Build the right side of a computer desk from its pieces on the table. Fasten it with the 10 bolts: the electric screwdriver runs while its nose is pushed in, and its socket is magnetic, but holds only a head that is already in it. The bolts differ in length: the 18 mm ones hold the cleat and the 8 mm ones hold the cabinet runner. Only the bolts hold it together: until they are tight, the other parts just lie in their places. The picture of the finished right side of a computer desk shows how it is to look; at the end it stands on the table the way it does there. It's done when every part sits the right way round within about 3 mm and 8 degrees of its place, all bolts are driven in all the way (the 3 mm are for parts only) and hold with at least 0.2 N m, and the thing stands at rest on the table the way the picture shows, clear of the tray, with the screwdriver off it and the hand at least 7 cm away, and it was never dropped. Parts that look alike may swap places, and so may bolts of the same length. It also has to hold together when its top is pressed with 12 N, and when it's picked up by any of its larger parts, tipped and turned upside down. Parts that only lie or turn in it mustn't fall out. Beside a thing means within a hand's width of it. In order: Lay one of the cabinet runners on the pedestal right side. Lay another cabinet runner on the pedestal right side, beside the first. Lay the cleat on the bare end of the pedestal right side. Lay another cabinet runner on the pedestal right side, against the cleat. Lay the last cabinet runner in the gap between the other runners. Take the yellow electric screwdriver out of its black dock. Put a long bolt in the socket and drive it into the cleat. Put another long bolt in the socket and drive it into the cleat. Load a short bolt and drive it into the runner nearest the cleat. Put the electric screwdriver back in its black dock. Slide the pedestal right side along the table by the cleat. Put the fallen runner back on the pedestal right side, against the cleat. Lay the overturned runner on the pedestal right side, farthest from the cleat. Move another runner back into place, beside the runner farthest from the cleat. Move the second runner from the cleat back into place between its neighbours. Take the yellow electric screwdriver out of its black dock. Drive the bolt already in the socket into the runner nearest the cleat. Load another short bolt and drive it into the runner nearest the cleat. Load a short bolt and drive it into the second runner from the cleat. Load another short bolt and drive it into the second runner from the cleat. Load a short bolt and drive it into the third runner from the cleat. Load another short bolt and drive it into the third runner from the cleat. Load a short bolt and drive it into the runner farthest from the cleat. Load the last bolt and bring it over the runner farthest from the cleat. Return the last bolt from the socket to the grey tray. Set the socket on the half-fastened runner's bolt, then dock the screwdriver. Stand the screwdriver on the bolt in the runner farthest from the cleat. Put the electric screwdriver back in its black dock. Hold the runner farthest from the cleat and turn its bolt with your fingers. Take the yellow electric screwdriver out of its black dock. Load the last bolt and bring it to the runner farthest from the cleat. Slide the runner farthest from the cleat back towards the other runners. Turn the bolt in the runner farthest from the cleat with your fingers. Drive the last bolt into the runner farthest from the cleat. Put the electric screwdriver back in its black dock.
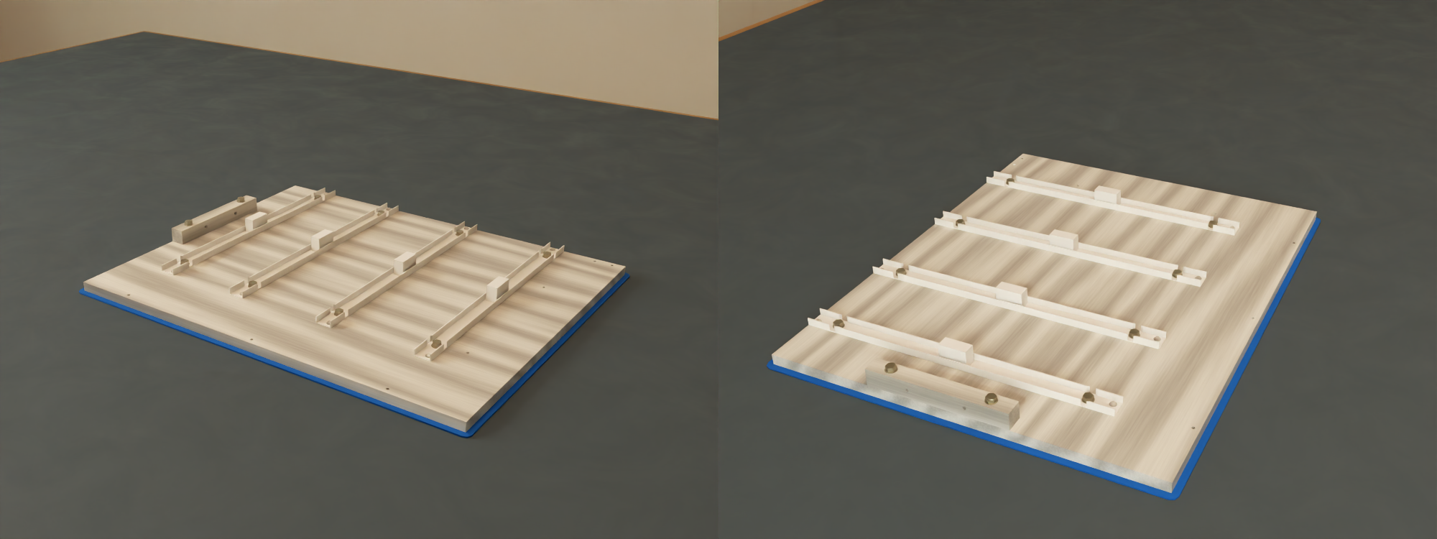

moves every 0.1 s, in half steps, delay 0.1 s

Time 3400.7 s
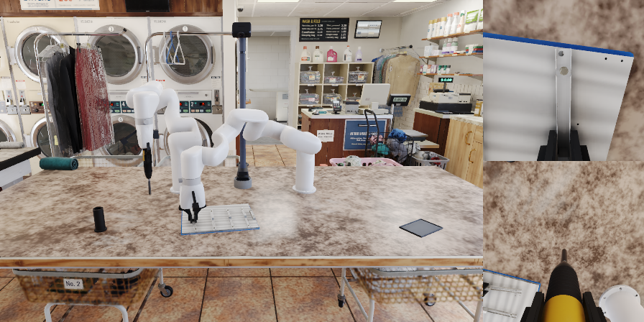C516 R394597604501600500458500591035e393538711 L448650563500600501404500472011e514570645

hold
hold
hold
hold
hold
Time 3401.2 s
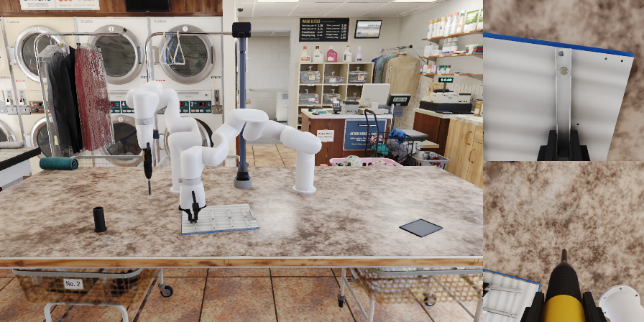C516 R394597604501600500458500591035e393538711 L448650563500600501404500472011e514570645

hold
hold
hold
hold
hold
